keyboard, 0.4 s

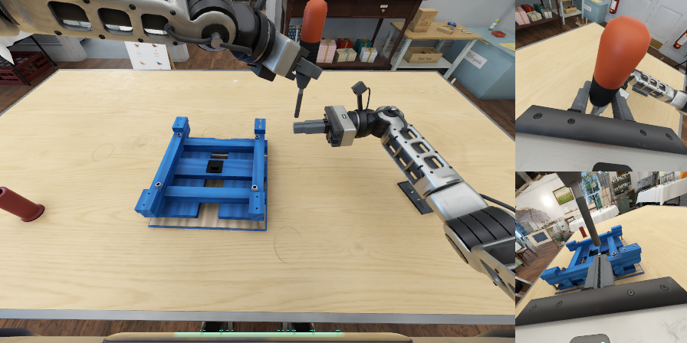R 102 328 395, -100 9 1, 2 10 99, 2. L 98 184 403, 76 50 42, 49 0 -87, 36. Base. Head 0 52. Camera 459, 0 79 61, 100 0 0

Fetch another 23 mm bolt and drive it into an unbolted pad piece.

R> a6 r1 w2 i5 j2 x1 L> x10
